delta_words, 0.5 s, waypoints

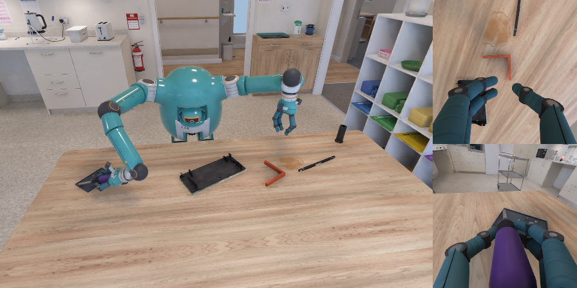R -522 769 869, -88 41 23, 18 -16 97, 24, tips 0 -20 144, 12 22 146, -12 20 146. L 293 563 969, 0 100 0, 53 0 -85, 24, tips 0 21 145, 12 -20 147, -12 -20 147. Base. Camera 1586, 0 55 84, 100 0 0

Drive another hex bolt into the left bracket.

R left 2 tipaway 0 close 15t500526488i500475490m500478491 L right 1 away 1 open 1t500501500i500500500m500499500 B500500500
